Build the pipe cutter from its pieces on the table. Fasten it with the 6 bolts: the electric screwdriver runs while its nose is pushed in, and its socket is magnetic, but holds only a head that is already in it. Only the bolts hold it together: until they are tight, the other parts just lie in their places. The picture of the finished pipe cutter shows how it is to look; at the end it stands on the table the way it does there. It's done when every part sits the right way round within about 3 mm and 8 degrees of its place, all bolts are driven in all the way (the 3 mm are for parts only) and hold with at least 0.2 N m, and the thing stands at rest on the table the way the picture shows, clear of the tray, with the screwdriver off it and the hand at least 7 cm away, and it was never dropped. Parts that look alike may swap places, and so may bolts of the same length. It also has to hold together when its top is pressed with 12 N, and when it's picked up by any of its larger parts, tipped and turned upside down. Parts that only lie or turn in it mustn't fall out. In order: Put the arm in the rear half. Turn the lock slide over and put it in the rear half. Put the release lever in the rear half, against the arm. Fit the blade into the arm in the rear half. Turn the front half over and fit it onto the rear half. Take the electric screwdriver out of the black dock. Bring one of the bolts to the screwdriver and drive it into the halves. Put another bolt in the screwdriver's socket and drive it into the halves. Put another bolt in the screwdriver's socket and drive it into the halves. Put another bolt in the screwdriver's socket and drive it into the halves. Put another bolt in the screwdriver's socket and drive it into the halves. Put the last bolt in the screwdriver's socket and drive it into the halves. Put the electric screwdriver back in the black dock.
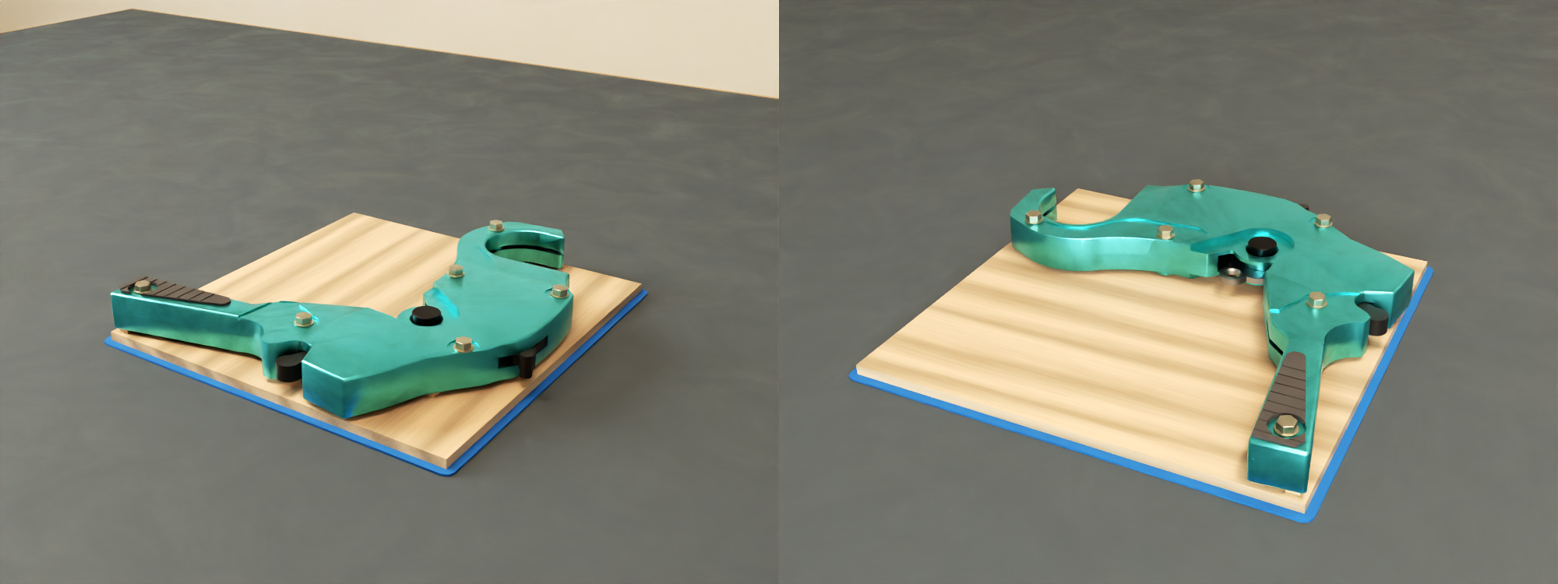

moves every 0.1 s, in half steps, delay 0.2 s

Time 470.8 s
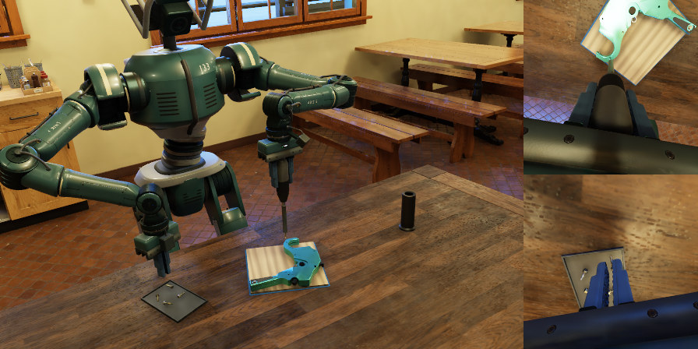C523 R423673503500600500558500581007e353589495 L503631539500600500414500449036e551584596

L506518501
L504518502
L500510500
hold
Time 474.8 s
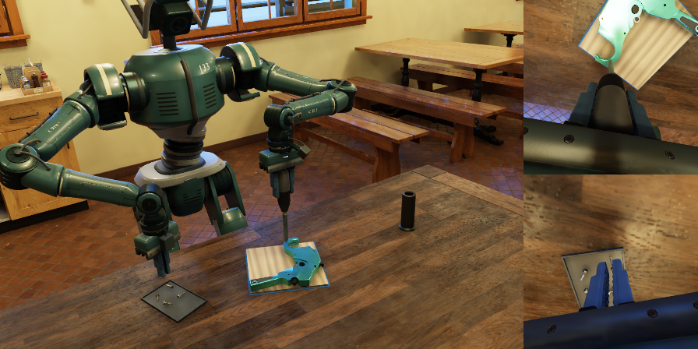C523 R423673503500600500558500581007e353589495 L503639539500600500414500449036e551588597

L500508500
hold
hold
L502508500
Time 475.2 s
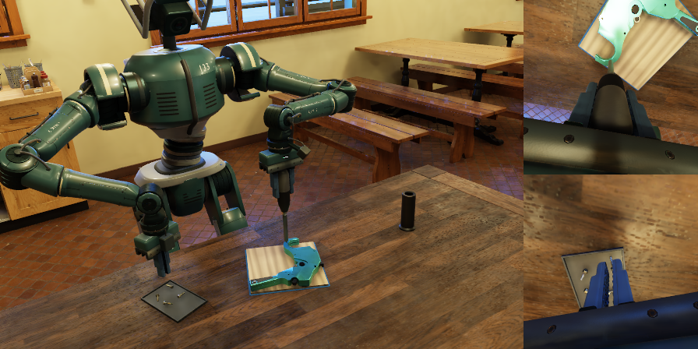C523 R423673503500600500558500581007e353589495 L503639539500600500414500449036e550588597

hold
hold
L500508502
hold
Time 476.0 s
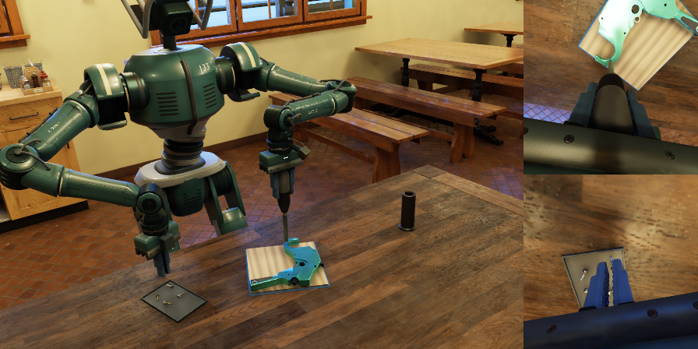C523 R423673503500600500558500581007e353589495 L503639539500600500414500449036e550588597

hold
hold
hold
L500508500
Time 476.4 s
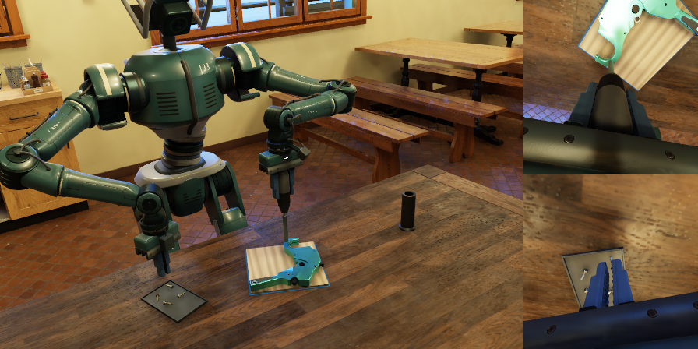C523 R423673503500600500558500581007e353589495 L503640539500600500414500449036e550588597

hold
L500508500
L500510500
hold
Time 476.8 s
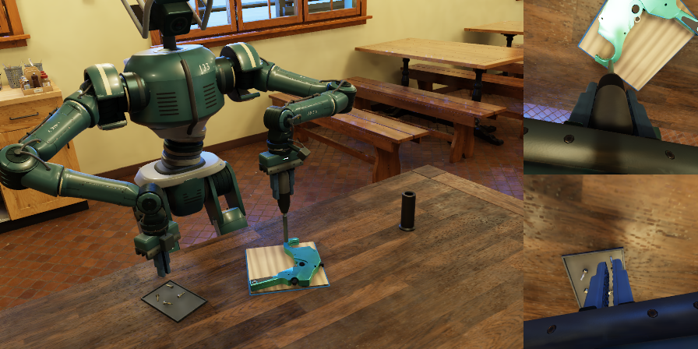C523 R423673503500600500558500581007e353589495 L503640539500600501414500449036e550588597

L500510502
hold
hold
L498508500
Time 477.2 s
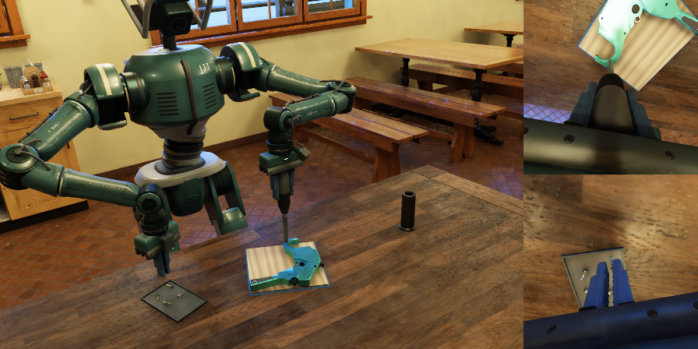C523 R423673503500600500558500581007e353589495 L503640539500600500414500450036e550589597

hold
hold
hold
hold
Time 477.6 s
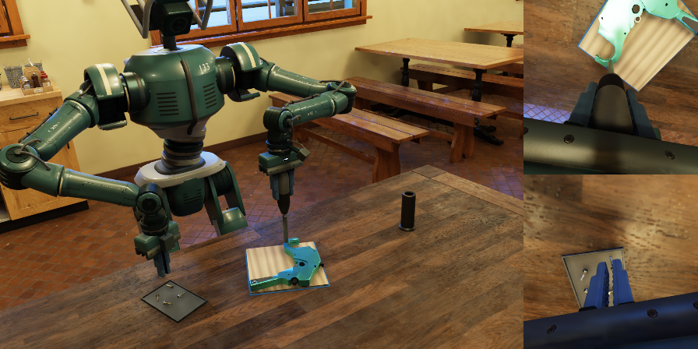C523 R423673503500600500558500581007e353589495 L503640539500600500414501449036e550589597

hold
hold
hold
hold
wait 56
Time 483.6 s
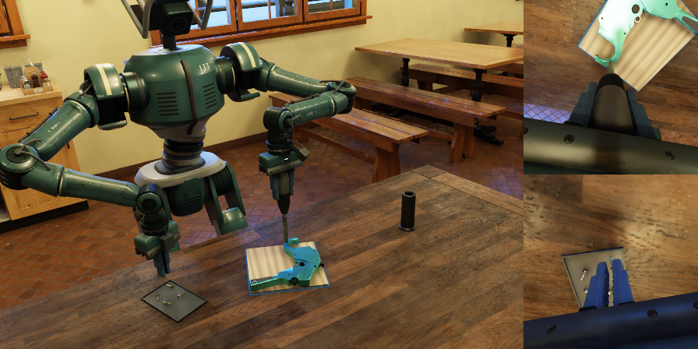C523 R423673503500600500558500581007e353589495 L503640539500600500414501449036e550589597

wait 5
R500502498
R504512498 L500502500
R505524495 L500492500
R505534495 L500480502
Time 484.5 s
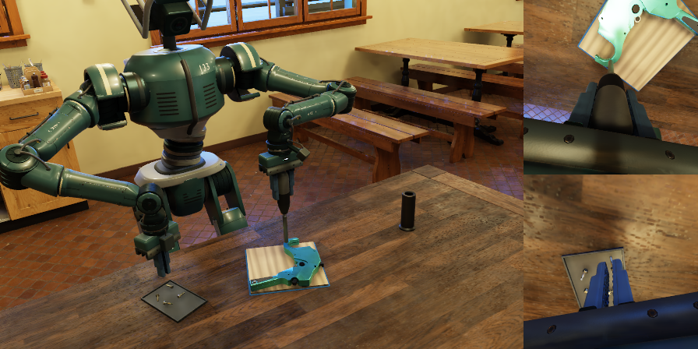C523 R423673503500600500558500581007e354590495 L503640539500600500414501449036e550589597

R503538496 L500472502
R502532498498500500500 L500464502
R500524500 L500468500
R500514500 L500480500
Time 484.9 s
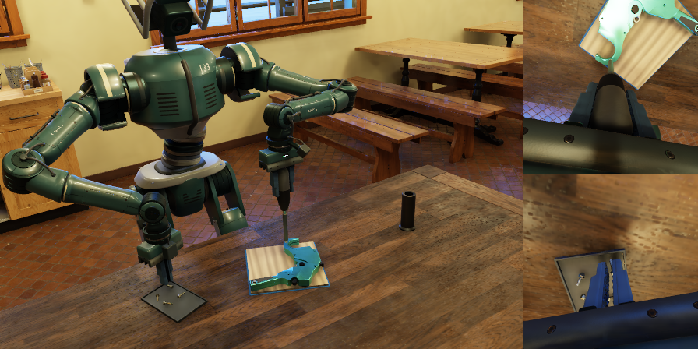C523 R424681502499600500558500581007e356593495 L503635540500600500414500450036e551587597

L500492500e502490498
hold
hold
hold
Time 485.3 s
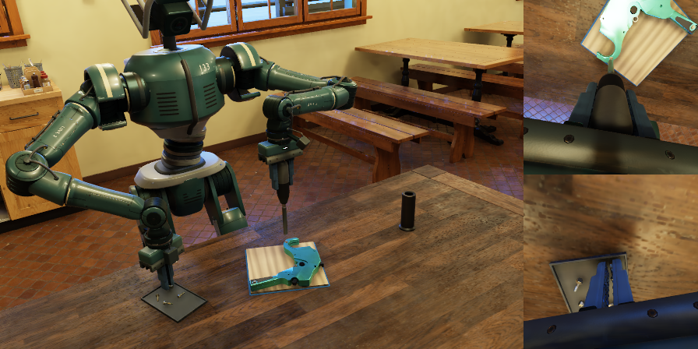C523 R424682502499600500558501581007e357594495 L503633540500600500414500450036e551585596

R500504500500500500493
hold
hold
hold
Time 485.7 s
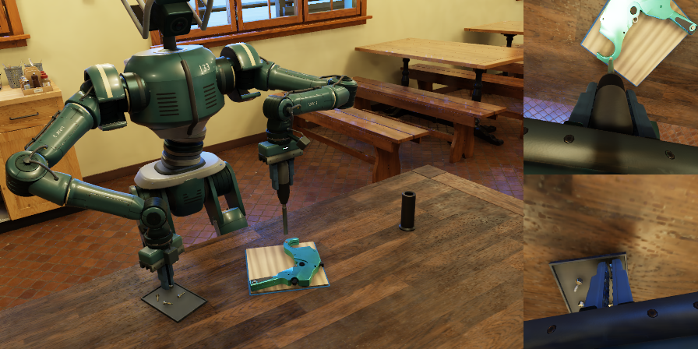C523 R424682502499600500558500581003e357594495 L503633540500600500414500449036e551585596

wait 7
R498502498 L500498498
R498486498 L499492492500500504500
R500466498500498500500 L498482484499500510500
R520448502505488489500 L497474472498500516500
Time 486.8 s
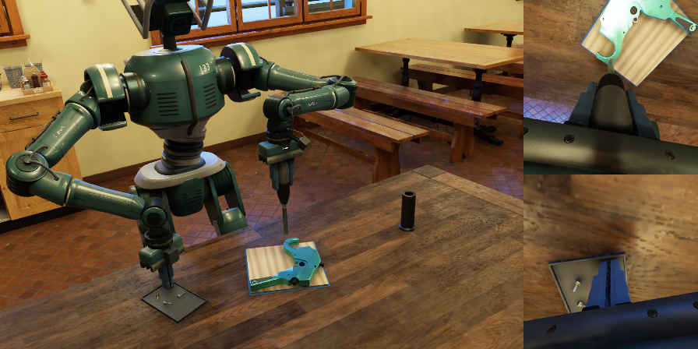C523 R424682502499600500558500581002e356594495 L503633539500600500414500449036e551585596

R541442509509476477500e487472495 L495468460497500523500
R564448510512466466500 L492464451497500527500
R578460515515458458500 L492462449497500529500
R587468516514454452500 L490464449497500529500
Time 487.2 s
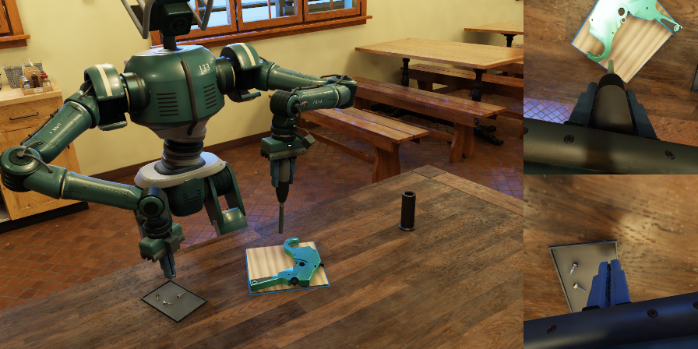C523 R432670504513599506544488589002e354589494 L502626531484599499415485450036e551585594

R584474514514454450500 L490470453497500529500
R586478514510456448500 L493474455497500527500
R587480516508458447500 L495476456497500525500
R584484514503460445500 L494482466496500519500
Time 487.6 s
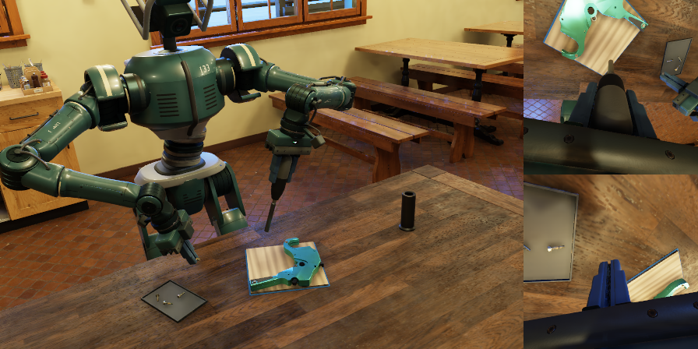C523 R449664507541588525506470595002e356591494 L500620521464593497420467450036e548585590

R582490512501464443500 L495488478497498512500
R580492513499466444500 L499494490499498506500
R572492513500470450500
R556498515500480466500 L500498500
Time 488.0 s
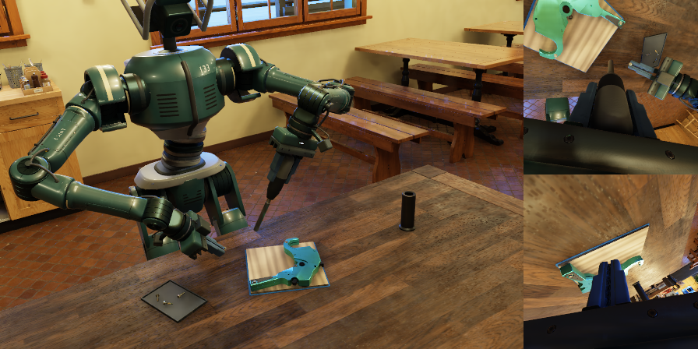C523 R467662510563566542468473591002e362602496 L499618516455589496424459450036e547586587

R540506517498490482500
R522508512
hold
hold
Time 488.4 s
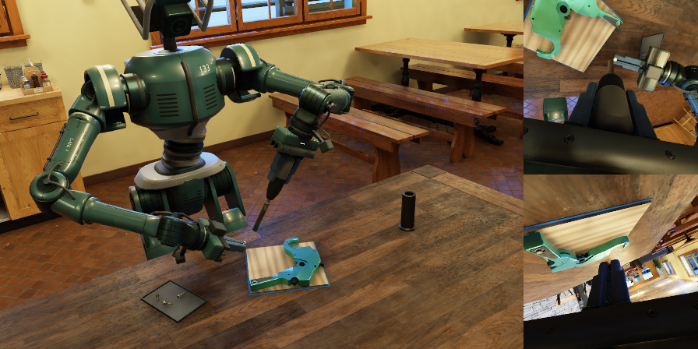C523 R476662513569555548455480587002e368610499 L500618516455589495424459450036e547586587

hold
hold
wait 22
L496502500
L490514499
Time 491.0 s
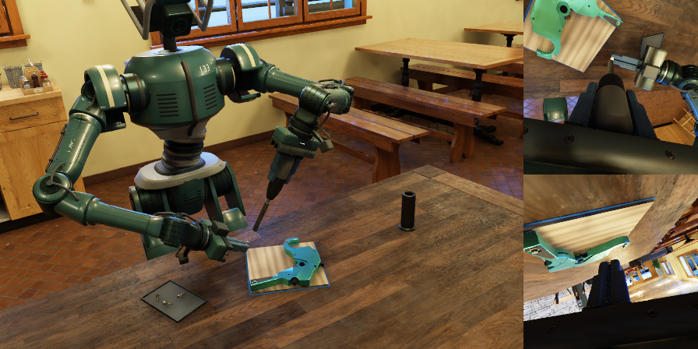C523 R476662513569555548455480587002e368610499 L499618516455589496424459450036e547586587

L482524500e496506498
L478530499
L478528501
L482522500
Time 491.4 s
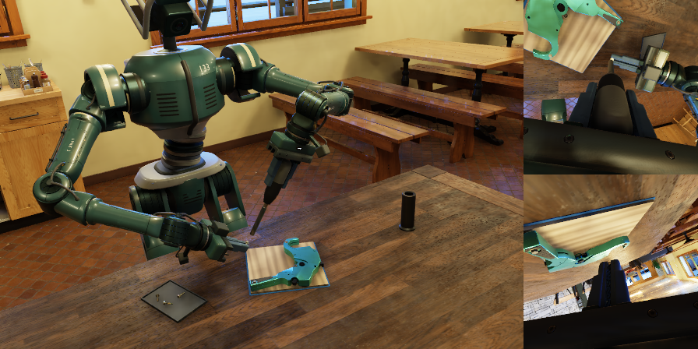C523 R476662513569555548455480587002e368609499 L496622515455589495424459450036e546588587

R500498500 L490510499
L496504500500500502500
L500500500
hold
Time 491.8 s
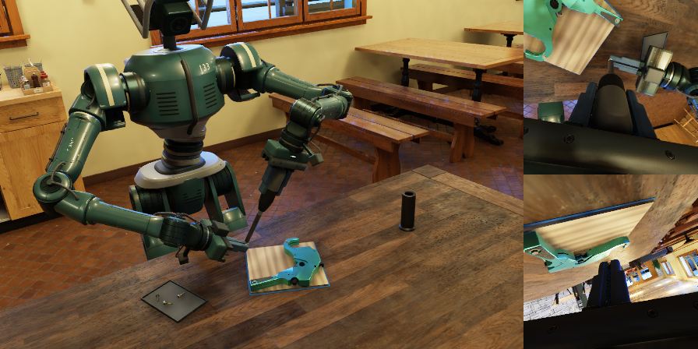C523 R476662513568555548455480587002e368609499 L494625515454589495424458450036e545590587

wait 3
L502498500
hold
R500498500 L504500498
L504502498
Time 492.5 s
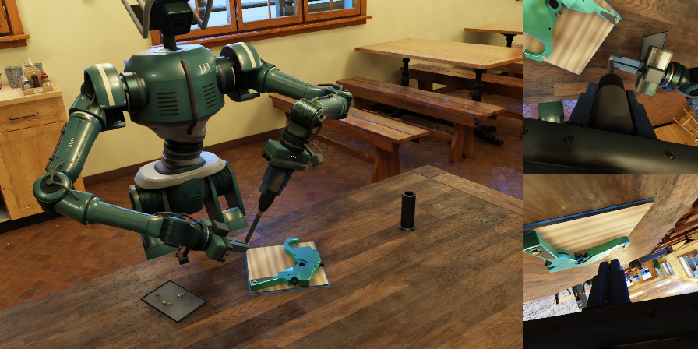C523 R476662513568555548455480587002e368609499 L494625515454589496424458450036e545590587

hold
hold
L498498500
L496500502
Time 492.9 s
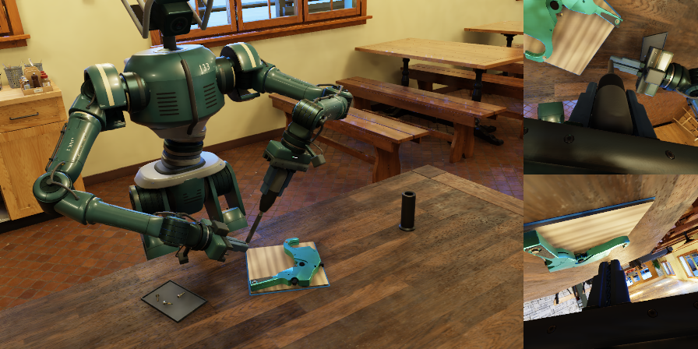C523 R476662513568555548455480587002e368609499 L495626515454588496424458450036e545590587

L494504503
L494510501
L494512501
L494512501
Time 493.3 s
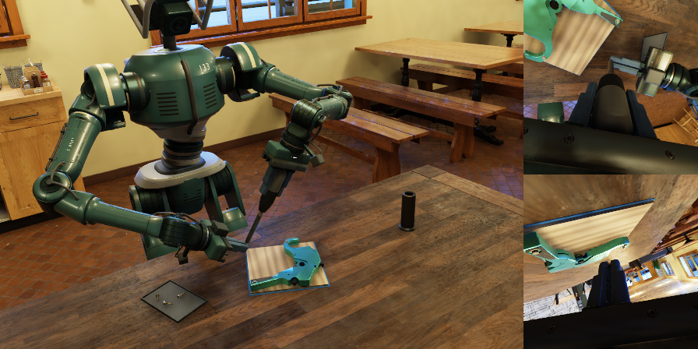C523 R475663513568556548455479587002e368609499 L494627515454589495424458450036e545590587

L494510501
R504492500502500498500 L496506500
L498500500
L498496502
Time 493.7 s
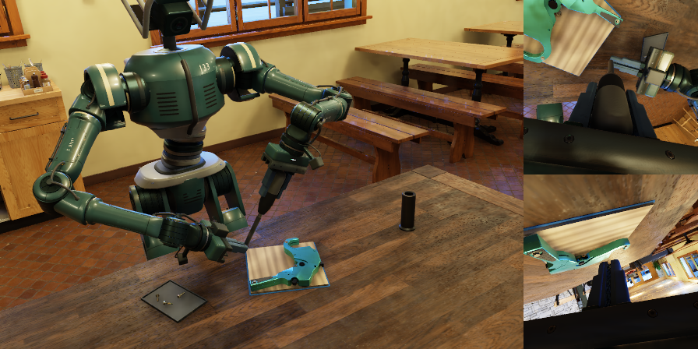C523 R475663513568556548455479587002e368609499 L493627515454589495424458450036e545591587

L500496502
L500496502
hold
hold
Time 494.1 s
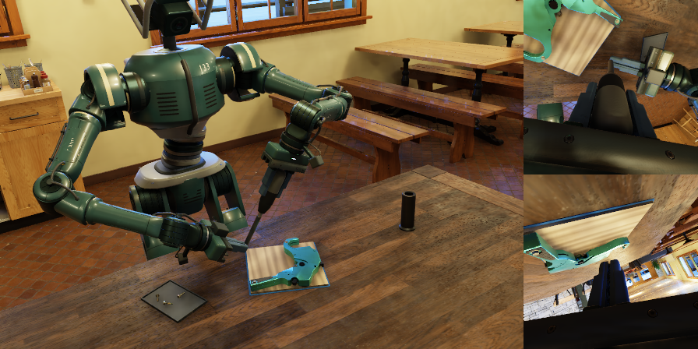C523 R476662513568555548455479587001e368609499 L494626515454589495424458450036e545590587

hold
hold
hold
hold
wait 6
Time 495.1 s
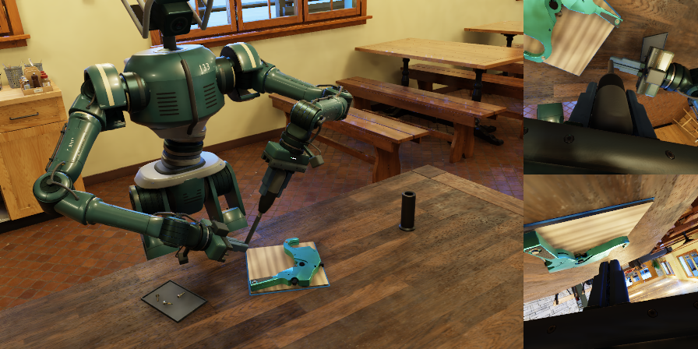C523 R476662513568555548455479587001e368609499 L494626515454589495424458450036e545590587

R500498500500500500514
R502500500500500500506
hold
R492496497 L502494500
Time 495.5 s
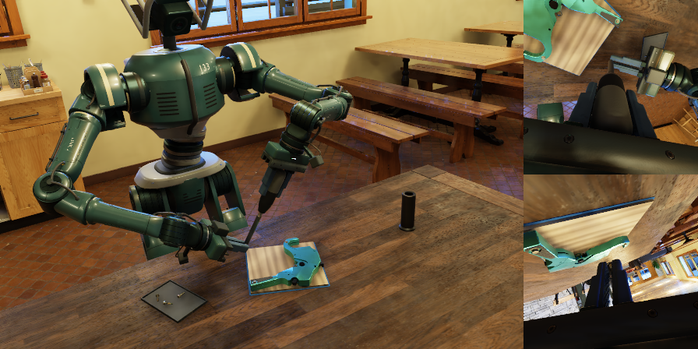C523 R476662513568555548455479587007e368609499 L494627515454589496424458450036e545590587

R478486488 L506486499
R461482480490494501500 L516478498502500498500
R447486474476482503500 L526472497501500492500
R438496473464470506500 L541480491500500482500
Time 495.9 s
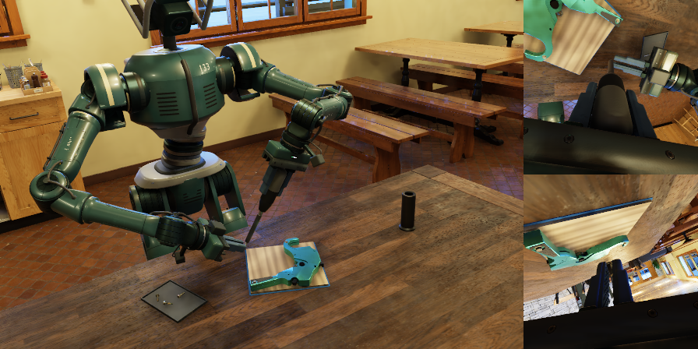C523 R472660510567556548454481587007e364607499 L495624515454589496424459450036e545589587

R436502473457464507500 L556494483501500472500
R437508475453462508500 L564504480504500465500
R437510475453460508500 L566508478504500463500
R436510473453458510500 L564512478502500464500
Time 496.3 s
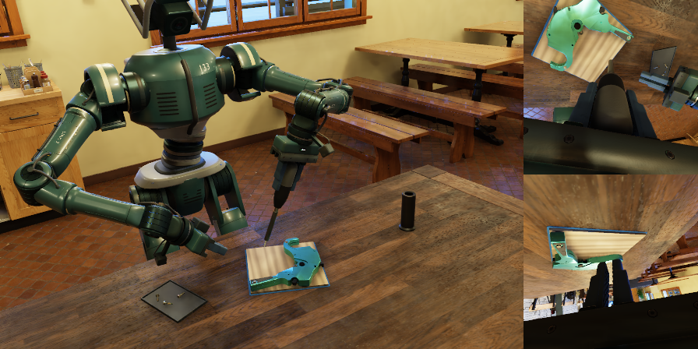C523 R457660504552575541432507573007e359599497 L508623512475597498417478449036e545584583

R436510473455458511500 L562514480502500466500
R438512473459456513500 L546518484503500471500
R439516475461452515500 L529524490502500482500e495492491
R437518475464450516500e493476495 L512524497501500492500
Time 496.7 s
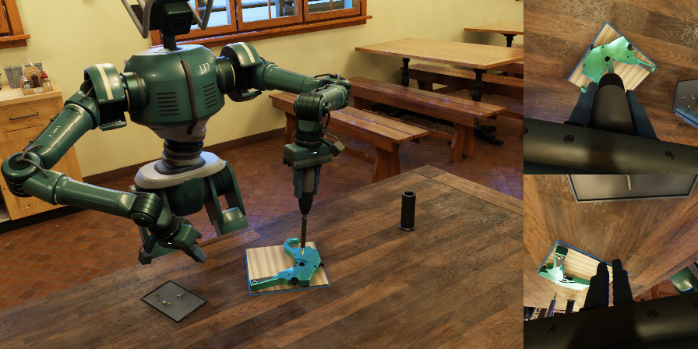C523 R445662499537588530414520547007e354593496 L519626508496600500414497449036e543580579

R437518475468450518500 L504516500
R434520474470450520500 L500508500
R434522474470450520500 L498504500
R436522473472450519500 L498500500500500498500
